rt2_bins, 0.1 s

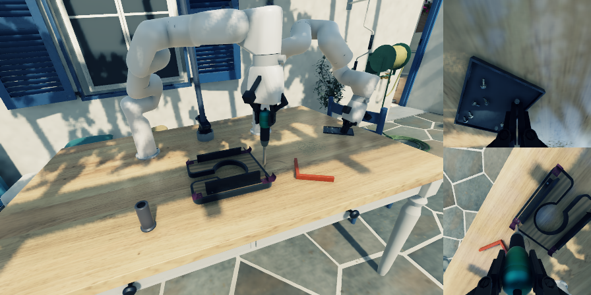R 539 101 278, 0 0 -100, -82 -57 0, 36. L 297 713 31, -6 -27 -96, 98 -22 0, 2. Camera 1072 -184 487, -86 22 -46, 29 95 -8

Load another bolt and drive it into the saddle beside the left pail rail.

0 128 129 128 128 128 130 255 129 127 132 126 127 126 255
